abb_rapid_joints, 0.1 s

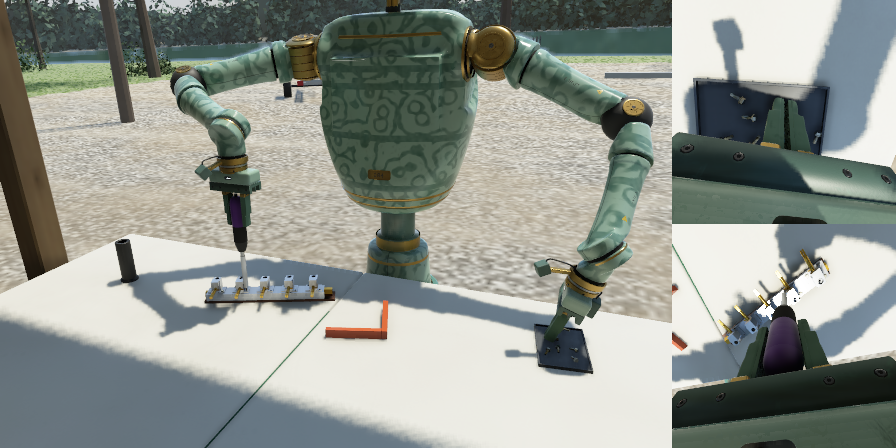R joints 79 57 -98 117 99 -89 89, 387 -259 213, 2 0 -100, -1 -100 0, 32. L joints 25 68 -67 78 115 -51 -85, 303 432 18, 0 -35 -94, -100 1 -1, 3. Torso joints 433. Base. Camera 1300 437 618, -84 -41 -35, -42 91 -4
T_ROB_R: MoveAbsJ [78.9,57.4,-98.1,116.6,99.1,-89.4,88.8], vmax, fine, tool0;
T_ROB_R: g_MoveTo 32.3;
T_ROB_L: MoveAbsJ [24.9,67.6,-67.2,78.2,114.7,-51.1,-85.3], vmax, fine, tool0;
T_ROB_L: g_MoveTo 2.8;
Set_torso [432.7];
Set_base [0.0,0.0,0.0];

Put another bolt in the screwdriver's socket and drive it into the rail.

T_ROB_R: MoveAbsJ [79.0,57.5,-98.1,116.6,99.2,-89.4,88.8], vmax, fine, tool0;
T_ROB_R: g_MoveTo 0.0;
T_ROB_L: MoveAbsJ [24.8,67.5,-67.2,78.0,114.8,-51.1,-85.5], vmax, fine, tool0;
T_ROB_L: g_MoveTo 0.0;
